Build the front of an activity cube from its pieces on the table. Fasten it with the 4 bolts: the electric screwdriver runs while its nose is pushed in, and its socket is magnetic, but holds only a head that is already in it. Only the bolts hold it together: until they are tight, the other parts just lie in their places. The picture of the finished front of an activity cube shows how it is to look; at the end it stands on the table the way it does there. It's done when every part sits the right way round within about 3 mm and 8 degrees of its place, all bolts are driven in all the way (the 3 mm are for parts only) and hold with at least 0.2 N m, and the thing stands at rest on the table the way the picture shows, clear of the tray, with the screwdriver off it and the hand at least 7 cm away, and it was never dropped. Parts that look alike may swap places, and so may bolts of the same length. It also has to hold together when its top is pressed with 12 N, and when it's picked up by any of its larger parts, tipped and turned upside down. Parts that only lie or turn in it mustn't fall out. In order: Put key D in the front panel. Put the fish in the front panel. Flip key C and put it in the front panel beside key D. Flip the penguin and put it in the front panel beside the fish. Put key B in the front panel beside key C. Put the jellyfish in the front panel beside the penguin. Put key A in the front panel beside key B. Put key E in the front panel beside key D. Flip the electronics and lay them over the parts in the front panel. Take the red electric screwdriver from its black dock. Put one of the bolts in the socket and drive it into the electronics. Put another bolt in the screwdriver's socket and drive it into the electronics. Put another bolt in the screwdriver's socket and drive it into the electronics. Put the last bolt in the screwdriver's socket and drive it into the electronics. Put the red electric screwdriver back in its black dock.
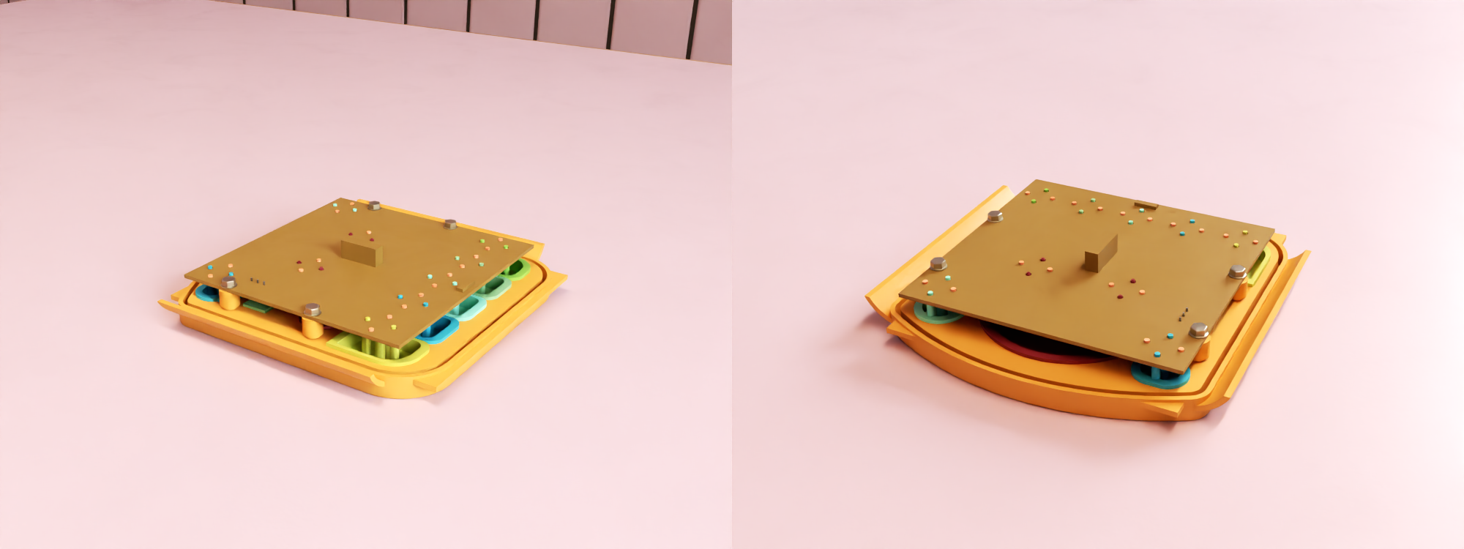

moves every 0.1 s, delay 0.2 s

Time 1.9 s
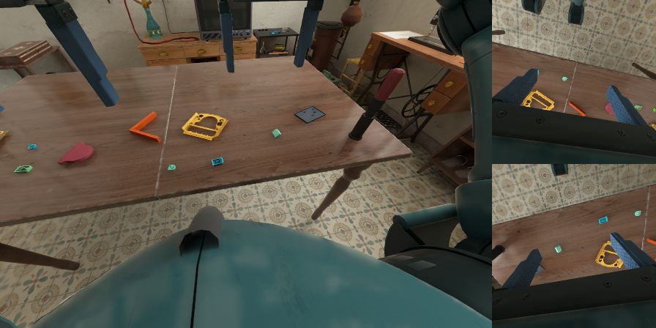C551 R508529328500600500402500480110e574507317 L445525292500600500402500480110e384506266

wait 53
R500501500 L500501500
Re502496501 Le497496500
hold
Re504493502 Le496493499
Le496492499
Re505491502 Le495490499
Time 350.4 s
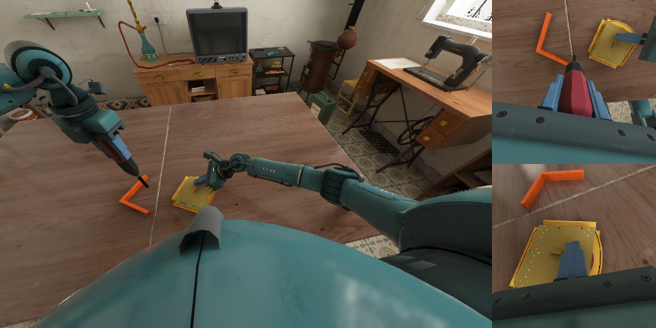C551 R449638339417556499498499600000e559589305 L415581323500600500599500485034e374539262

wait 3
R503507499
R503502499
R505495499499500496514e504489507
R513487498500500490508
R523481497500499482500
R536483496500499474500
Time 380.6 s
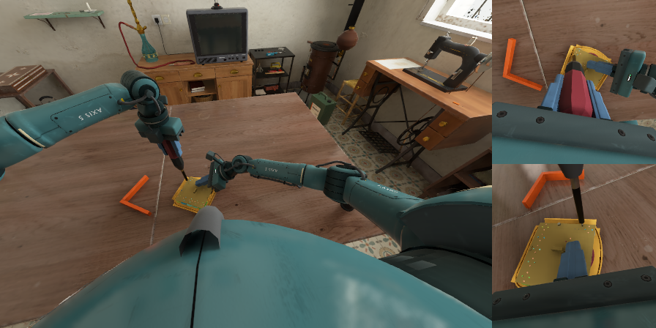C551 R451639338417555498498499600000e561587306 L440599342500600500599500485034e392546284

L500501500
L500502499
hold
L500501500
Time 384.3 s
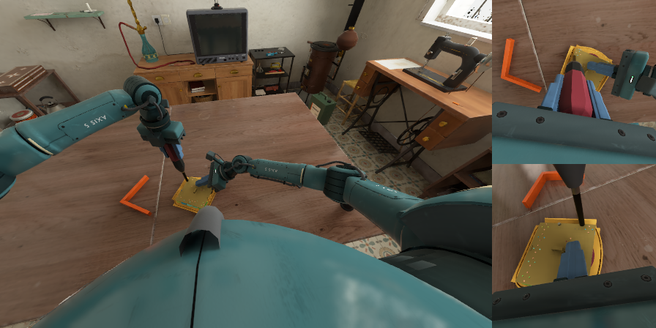C551 R451639338417555499498499600000e561587306 L440601342499600501599501486034e393550284

L500505500
hold
hold
hold
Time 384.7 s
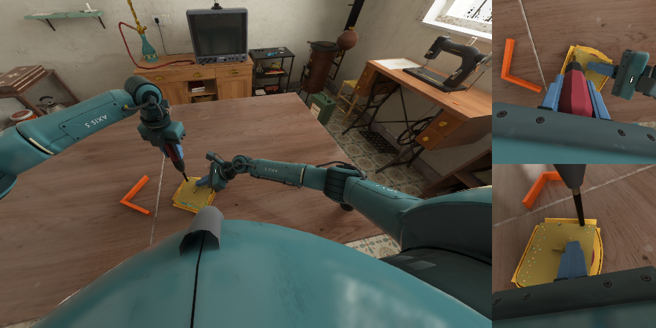C551 R451639338417555499498499600000e561587306 L440602342499600501599501486034e393550284

hold
L500505500
hold
hold
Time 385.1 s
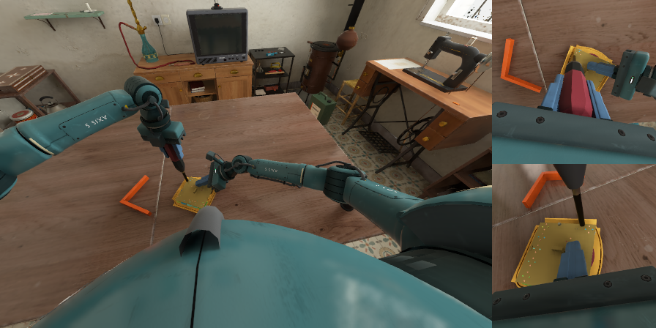C551 R451639338417555498498499600000e561587306 L440602342499600501599501486034e393550284

hold
hold
hold
hold
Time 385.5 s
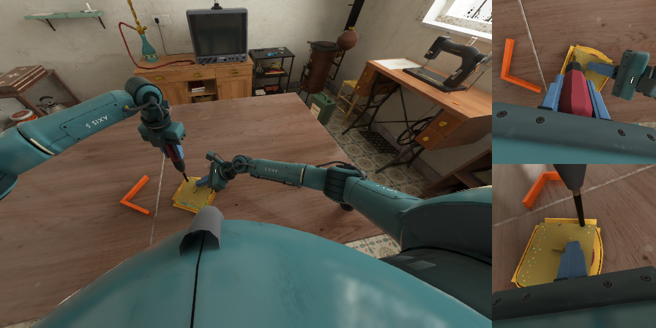C551 R451639338417555498498499600000e561587306 L440602342499600501599501486034e393550284

hold
hold
hold
Le500508498
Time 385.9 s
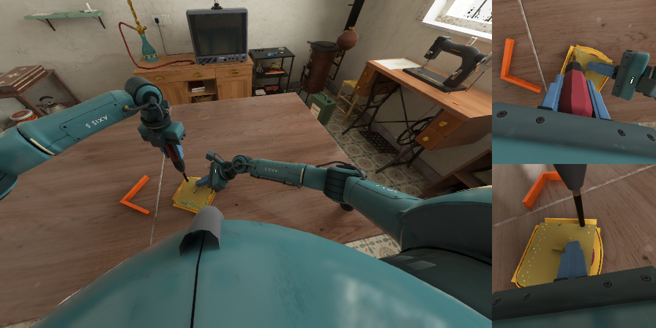C551 R451639338417555498498499600000e561587306 L440602342499600501599501486034e393550284

hold
L500505500
hold
hold
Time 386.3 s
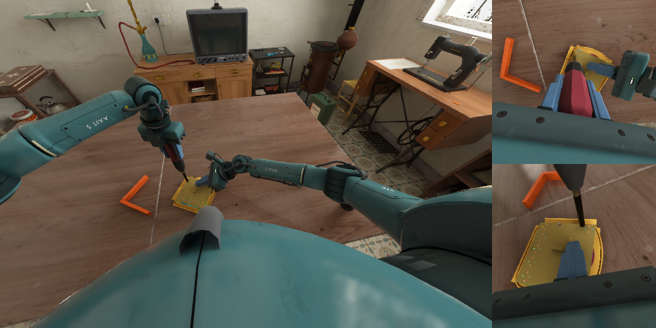C551 R451638338417555498498499600000e561587306 L440602342499600501599501486034e393552284

hold
hold
L500505499
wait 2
L500505500
hold
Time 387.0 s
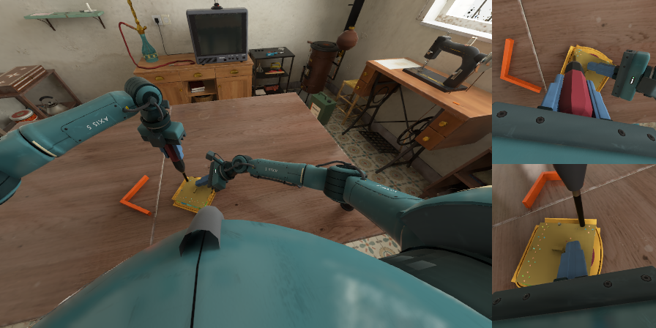C551 R451639338417555498498499600000e561587306 L440602342499600501599501486034e393552284

hold
R502508500499500498514
R502508500499500498508 L500503500
L500501500
L500499500
R502508499 L500496500
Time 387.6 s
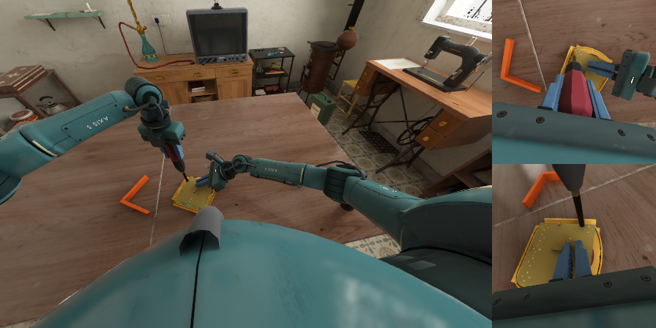C551 R451638338417555498498500600006e561587306 L440602342499600501599501486034e393552284

L500494500
L500490500
R503507499 L500486500
R502504499 L500487501
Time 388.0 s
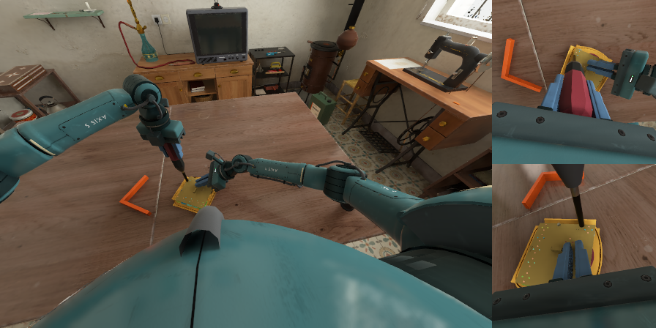C551 R451638338417555498498500600006e561587306 L440600342499600501599501486034e393551283

R502501499 L500490501
R502497499 L500492501
R501494499 L500494500
R500493500 L500495500
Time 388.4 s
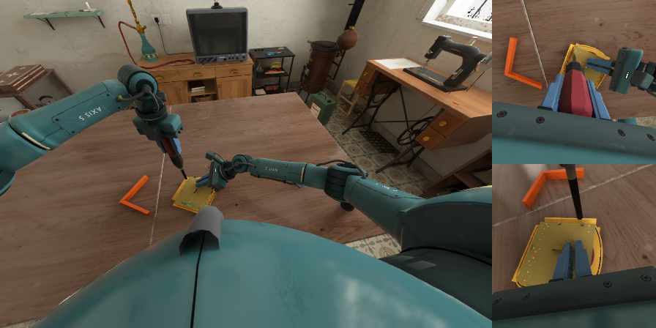C551 R451638338417556498498500600006e561587306 L440596342500600500599500485034e393549284

R500497500
hold
hold
hold
